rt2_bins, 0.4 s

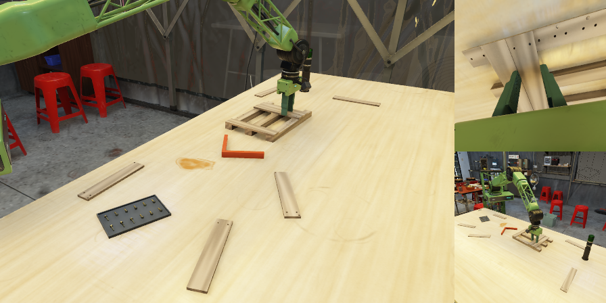R 1101 41 29, 0 1 -100, -92 -38 0, 37. Base. Camera 244 -917 506, 46 76 -45, 85 -52 0

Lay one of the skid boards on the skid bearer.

0 130 128 127 128 128 128 187 128 128 128
